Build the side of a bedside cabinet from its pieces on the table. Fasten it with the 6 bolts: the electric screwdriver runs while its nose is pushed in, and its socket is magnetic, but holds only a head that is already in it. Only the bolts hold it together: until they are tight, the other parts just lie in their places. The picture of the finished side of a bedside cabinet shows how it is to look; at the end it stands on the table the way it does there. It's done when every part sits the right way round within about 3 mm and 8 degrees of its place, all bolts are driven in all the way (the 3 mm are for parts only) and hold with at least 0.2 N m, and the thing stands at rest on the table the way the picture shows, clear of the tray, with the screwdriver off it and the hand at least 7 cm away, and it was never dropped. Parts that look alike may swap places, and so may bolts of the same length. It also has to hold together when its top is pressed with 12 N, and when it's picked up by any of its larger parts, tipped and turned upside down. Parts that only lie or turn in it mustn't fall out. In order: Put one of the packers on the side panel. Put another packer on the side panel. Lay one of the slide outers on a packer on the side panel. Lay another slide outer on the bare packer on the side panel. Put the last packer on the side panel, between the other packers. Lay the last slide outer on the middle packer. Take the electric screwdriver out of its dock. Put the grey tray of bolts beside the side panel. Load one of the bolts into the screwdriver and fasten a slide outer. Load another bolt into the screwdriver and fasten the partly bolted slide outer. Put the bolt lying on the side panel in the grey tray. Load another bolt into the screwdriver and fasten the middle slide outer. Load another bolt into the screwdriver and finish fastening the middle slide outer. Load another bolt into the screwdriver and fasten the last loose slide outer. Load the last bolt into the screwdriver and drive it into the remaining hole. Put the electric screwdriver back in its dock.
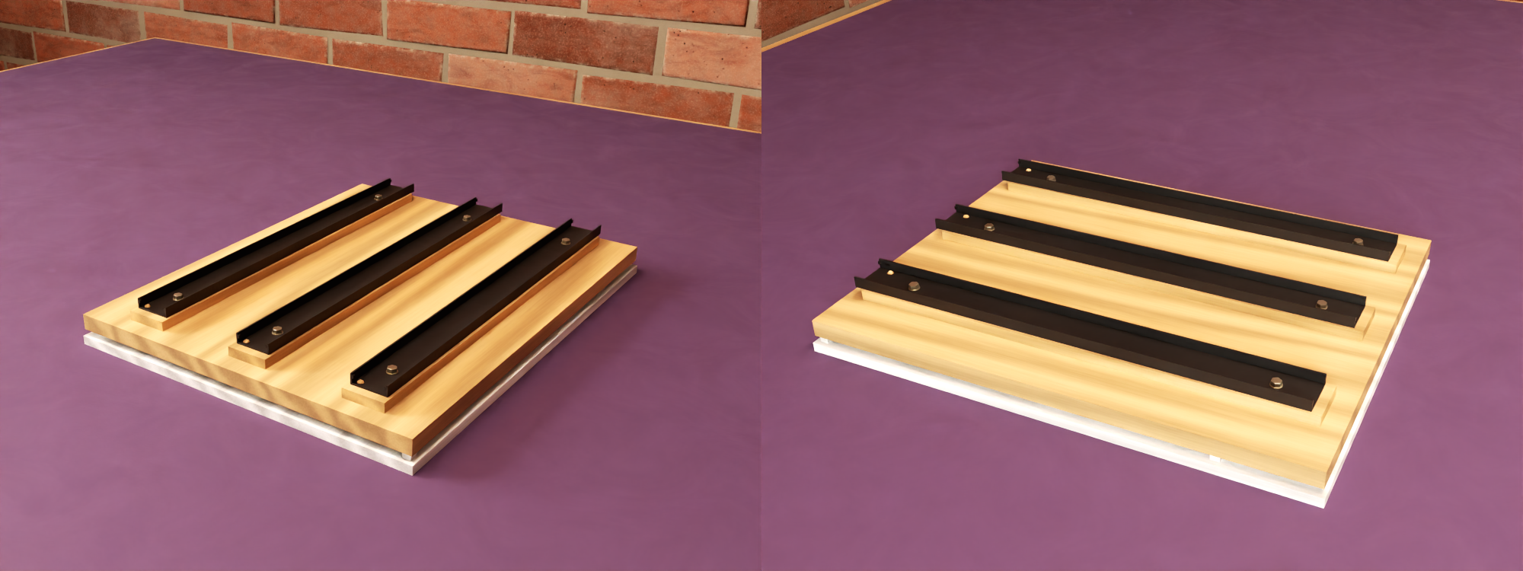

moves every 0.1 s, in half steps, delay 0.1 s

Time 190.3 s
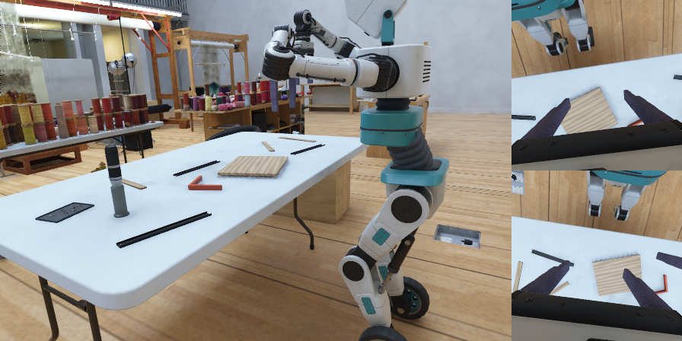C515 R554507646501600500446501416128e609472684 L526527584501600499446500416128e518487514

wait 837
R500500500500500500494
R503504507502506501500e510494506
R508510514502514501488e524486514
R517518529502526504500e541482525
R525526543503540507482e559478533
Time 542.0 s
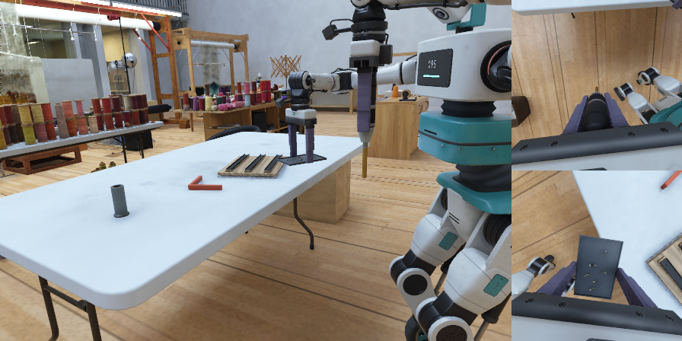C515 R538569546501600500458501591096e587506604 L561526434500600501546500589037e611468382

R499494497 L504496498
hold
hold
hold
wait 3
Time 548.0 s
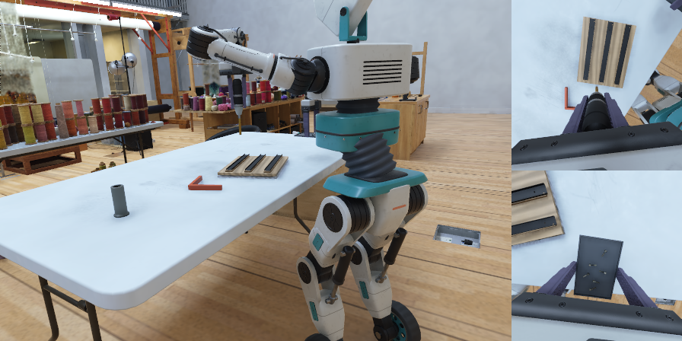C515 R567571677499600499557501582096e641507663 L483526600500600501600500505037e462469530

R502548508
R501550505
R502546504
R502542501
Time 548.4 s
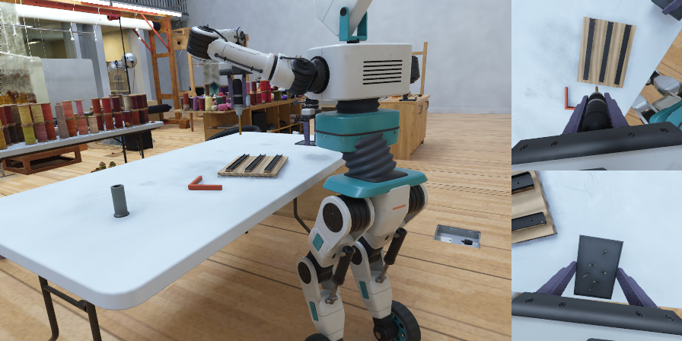C515 R568583679499600499557501582096e641512662 L483526600500600501600500505037e462469530

R500538500
R500532500
R501524498
R501516498
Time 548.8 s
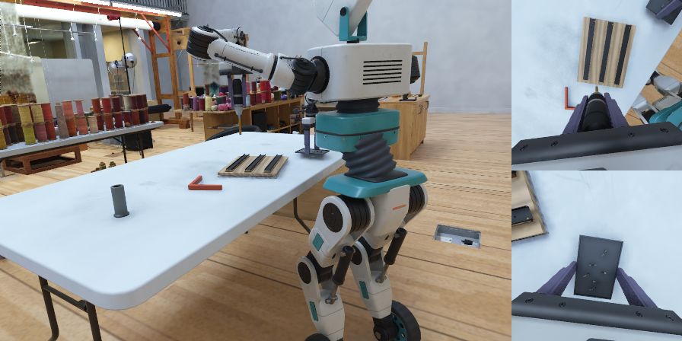C515 R568593679499600499557501582096e641517661 L483526600500600501600500505037e462469530

R500510500
R500506500
R501502498
R501498498
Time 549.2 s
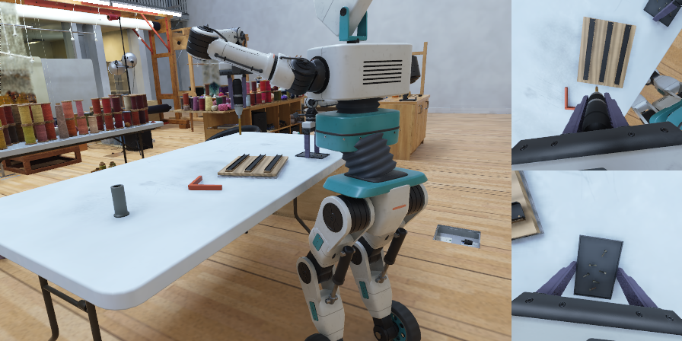C515 R568597679499600499557501582096e640518661 L483526600500600501600500505037e462469530

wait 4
R501502498500500500516
hold
hold
hold
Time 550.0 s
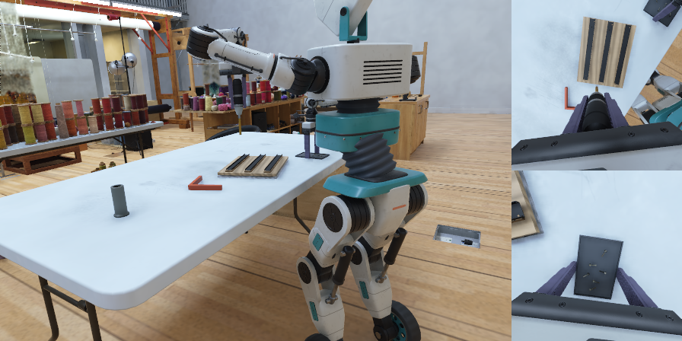C515 R568597679499600500557501582106e640519661 L483526600500600501600500505037e462469530

hold
R502496501
R502488501
R499476502
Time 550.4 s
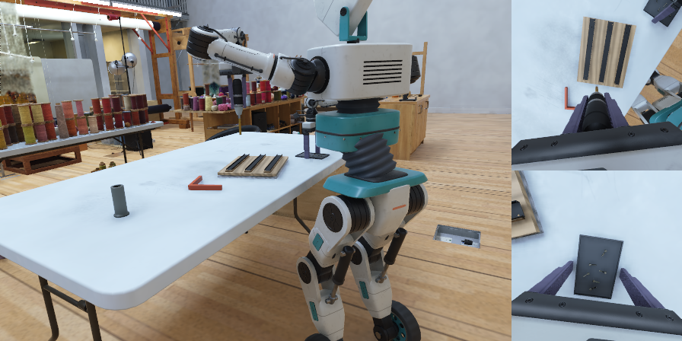C515 R568597679500600500557501582112e640519661 L483526600500600501600500505037e462469530

R500468500
R500458500
R500450500
R500452500
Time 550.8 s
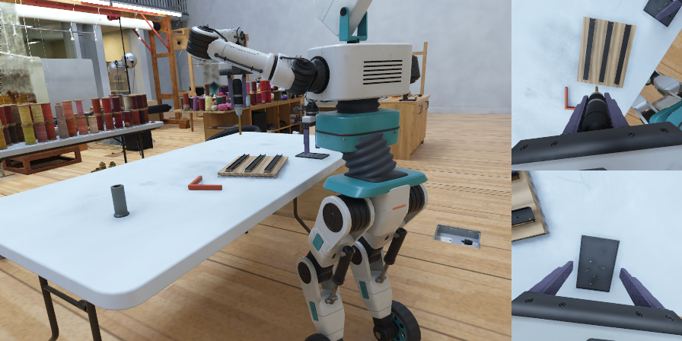C515 R568589679499600500557501582112e641516662 L483526600500600501600500505037e462469530

R500458500
R501470498
R501480498
hold
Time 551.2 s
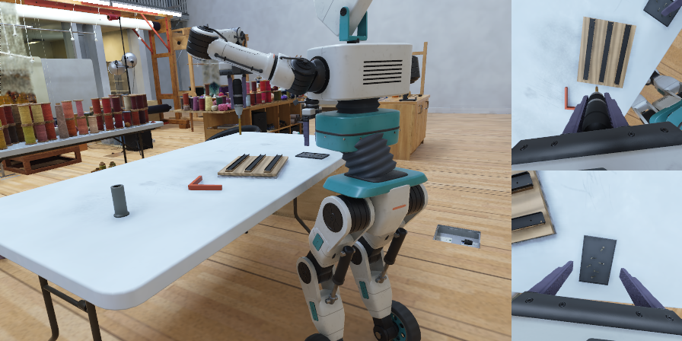C515 R568581679499600500557501582112e642512663 L483526600500600501600500505037e462469530

R500498500
hold
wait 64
R500500500500500500460
R498502503500506500460
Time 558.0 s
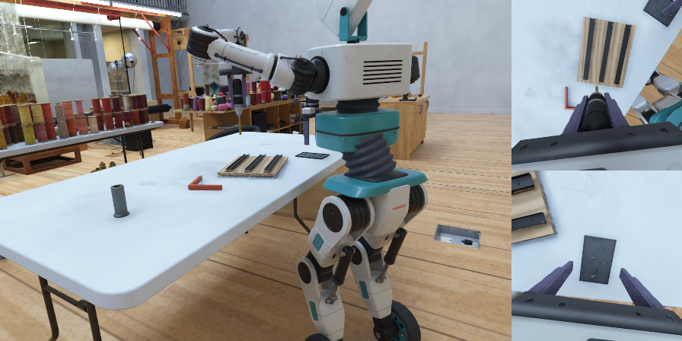C515 R568580679499600500557501582112e641511663 L483526600500600501600500505037e462469530

R494504506500514500460
R488510512500528500500
R482514517500538500500
R480516518500542500460
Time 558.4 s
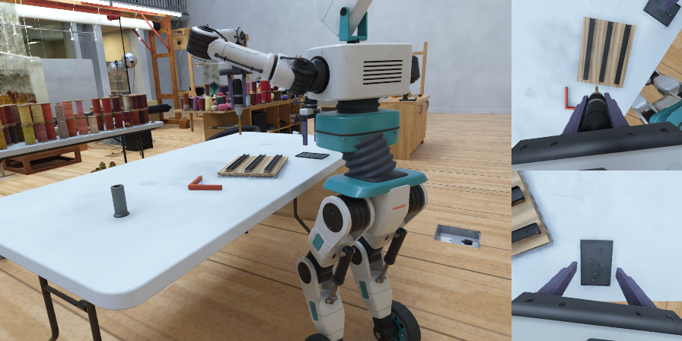C515 R566582681500600499569501572082e640512662 L483526600500600501600500505037e462469530

R481514519502542501460
R486510515502534501460
R489508510502522501460
R495504504500510500500
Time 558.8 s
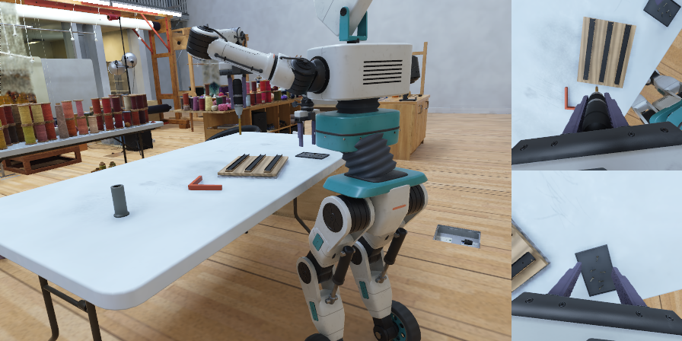C515 R563584684499600500587501550066e635513662 L483526600500600501600500505037e462469530

R500502500500502500460
R500500500500500500476
R500500500
hold
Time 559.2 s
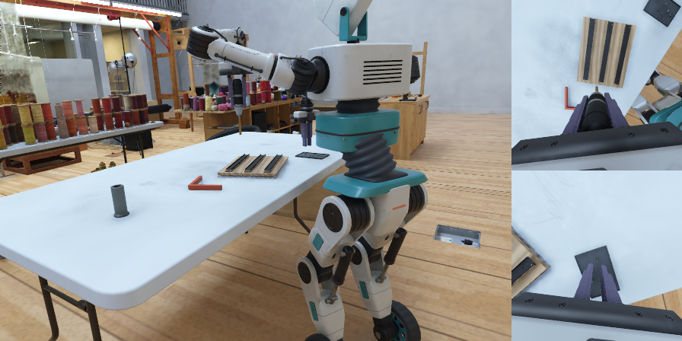C515 R562585685500600500588500547009e634514662 L483526600500600501600500505037e462469530

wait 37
R500502500
R500506500
R500514500
R500524500500498500500
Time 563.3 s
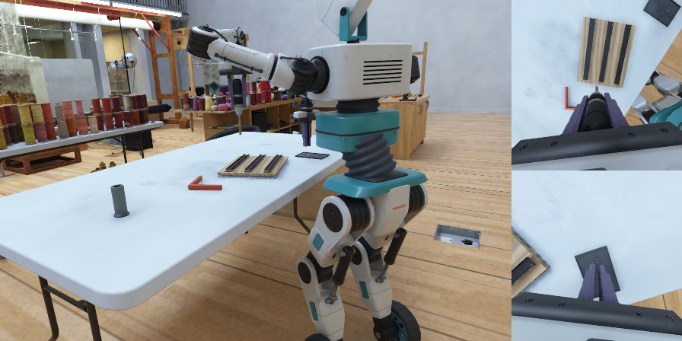C515 R562585685500600500588500547009e633514662 L483526600500600501600500505037e462469530

R500530500
R500532500502498501500
R503532499
R503528499500498500500
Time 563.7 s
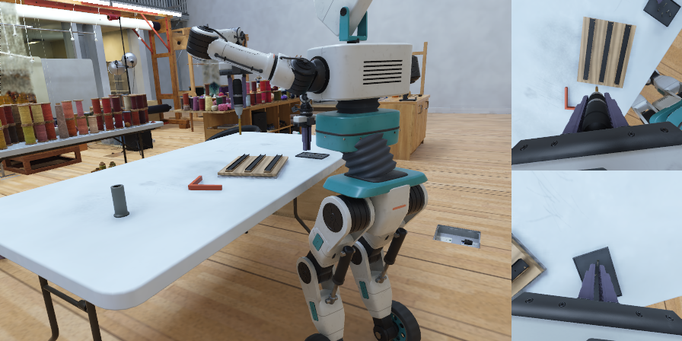C515 R562592685499600500587500549009e633517661 L483526600500600501600500505037e462469530

R500520500500498500500
R500512500
R500508500
R500506500
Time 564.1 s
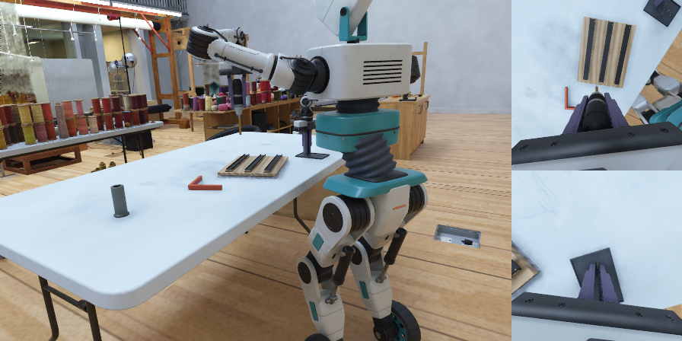C515 R562596684500600500587500550009e633519660 L483526600500600501600500505037e462469530

R500504500500500500490
hold
hold
hold
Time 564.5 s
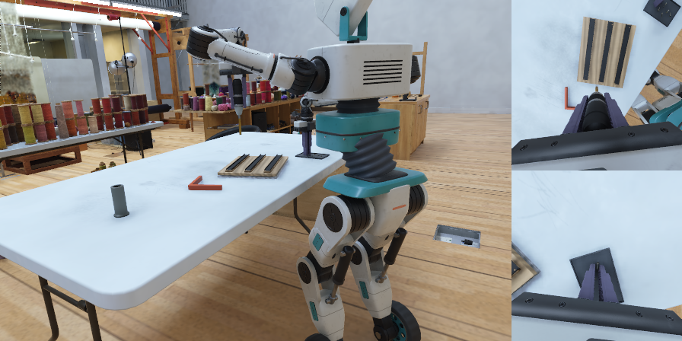C515 R562597685499600500587500550002e632519660 L483526600500600501600500505037e462469530

hold
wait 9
L502498501
R502498501 L508498510
R500490500 L517500518500502500500
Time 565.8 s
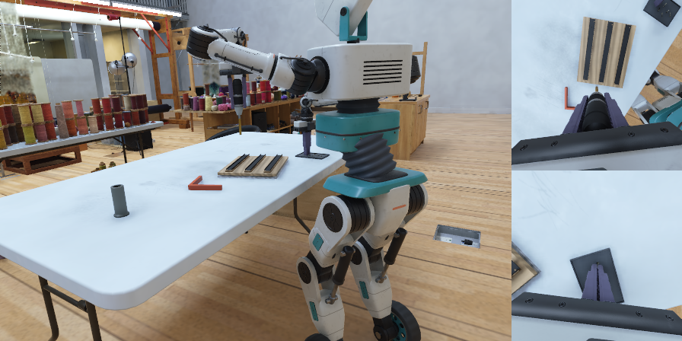C515 R562597685500600500587500550002e633519660 L483526601500600501600500505037e462469530

R500476500 L530504532500504500500
R498464499499498502500 L540506545500504500500
R495462497497492505500 L552508557500506500500
R491464492494484513500 L560508567502506501500
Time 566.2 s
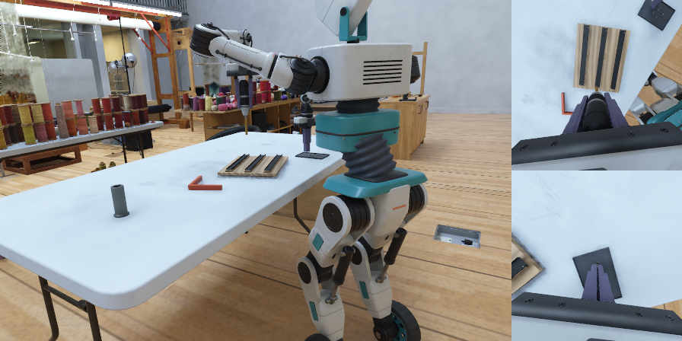C515 R562591684498600500586502551002e633517661 L490527608500600500600500502037e464467538

R486472485491476523500 L564510569502506501500e530478579
R480480479489468530500 L565510570501508498500
R476488474489460538500 L563510571501508498500
R473492472490456543500 L563512571502506501500
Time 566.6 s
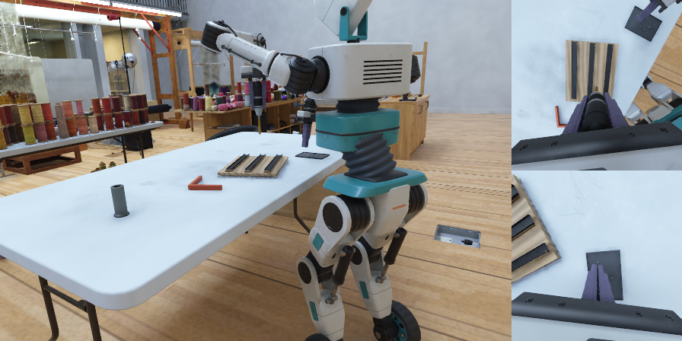C515 R558585681481598491571520567002e640517661 L504530624500600500600500496037e470463556

R473494472494456545500 L564510569502506501500e549494574
R473492472497458547500 L563508571502506501500
R474490470501460549500 L559510568503506499500
R475488471504462551500 L555514564503506499500
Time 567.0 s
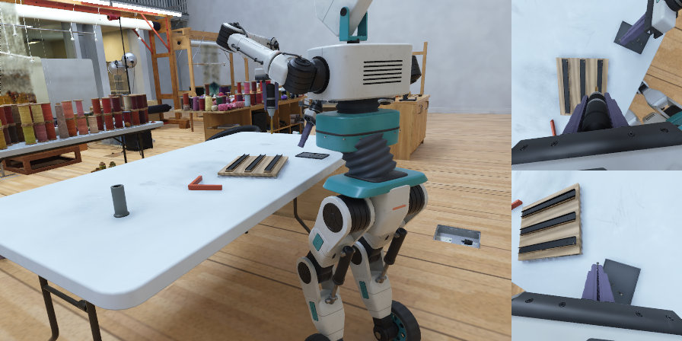C515 R552584674454585476534542584002e650523659 L518533640500600500600500492037e481462573

R474488473506464552500 L546518551500506500500
R474488473507466554500 L534520537500504500500
R474486473511468556500 L520520521503502499500
R474484473515472556500 L508520510
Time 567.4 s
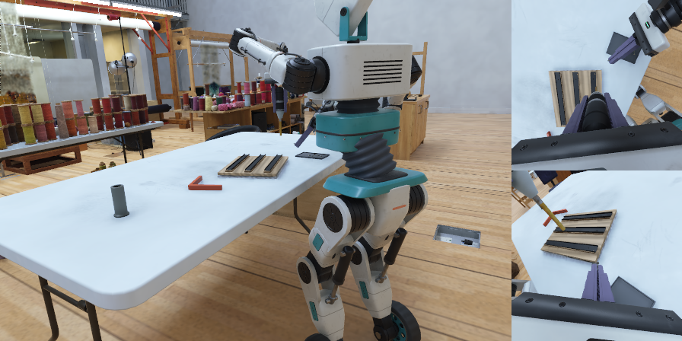C515 R546581668431563464493543590002e656532654 L527538650500600500599500488037e491466585

R477486472517476557500 L502514504
R479486473517478557500 L500508500
R478486475516482554500
R476486474517486550500 L500500500
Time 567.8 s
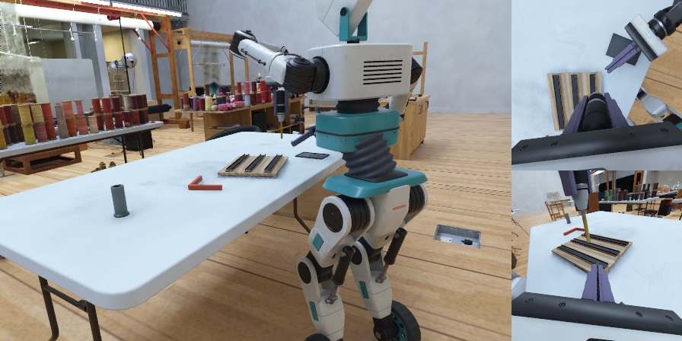C515 R541577662417535456462522590002e657544647 L528541651500600501599500488037e491467587

R475490476513490541500 L500498500
R473494479510494530500
R470496480507498516500
R467496480
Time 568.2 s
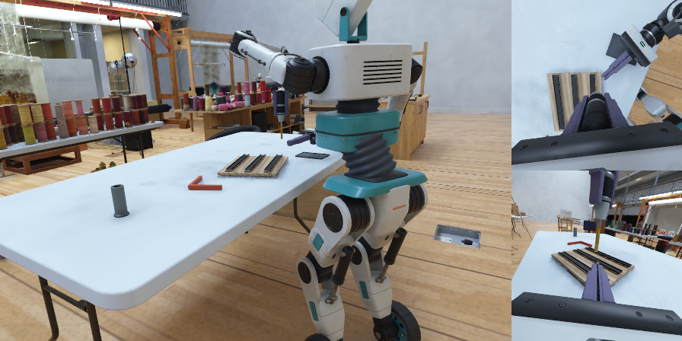C515 R535575657413515453453502588002e651552640 L528541651500600501599500488037e491467587

R471498482502500501500
R476498486
R482500491
R489500496
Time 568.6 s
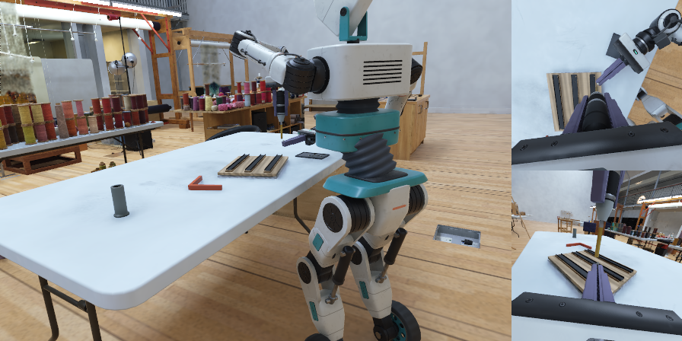C515 R529575654413514453453500588002e647553639 L528541651500600501599500488037e491467587

hold
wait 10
L502498501
L502500504
L501504505
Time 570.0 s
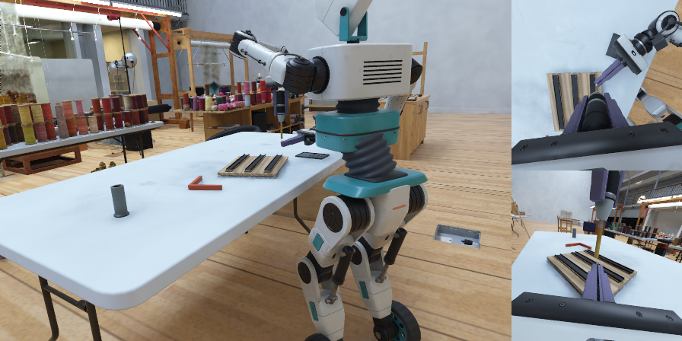C515 R528575653413514453453500588002e646554639 L528541651500600501599500488037e491467587

L500506507
L500504507
R498498499 L501502505
L501502503
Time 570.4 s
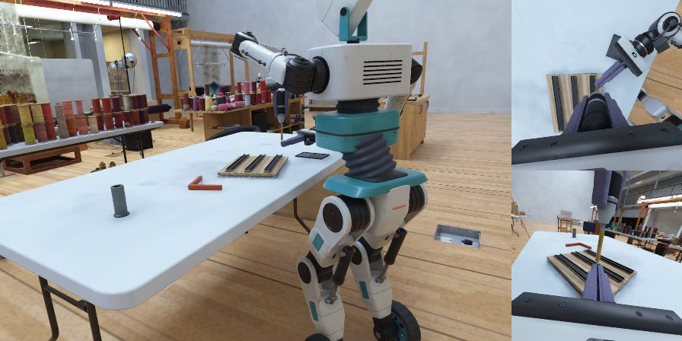C515 R528575653413514453453500588002e646554639 L528543652500600501599500488037e492469588

L502504501
L500502500
L497502501
L497500498
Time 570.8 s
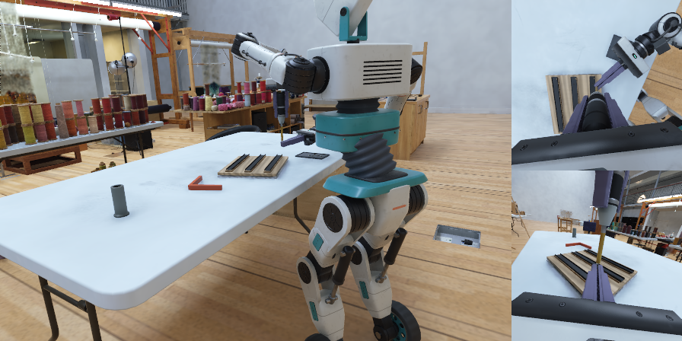C515 R528575653413515453453500588002e646553639 L528543653500600501599500488037e492469588

L499500495
L503500495
R502496501499500502500 L504500500
hold
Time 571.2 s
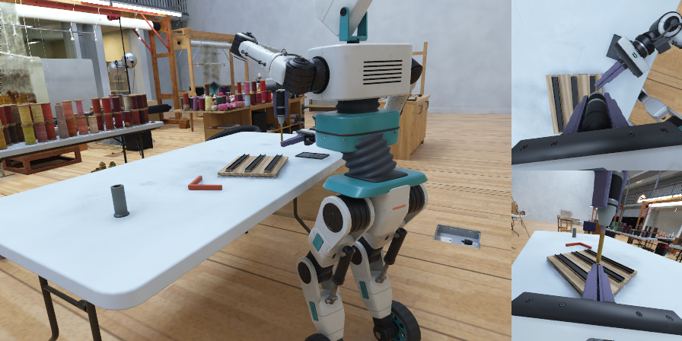C515 R528575653413515453453500588002e646553640 L528544652500600501599500488037e492469588

L500502504
L496502502
L496500500
L498500496
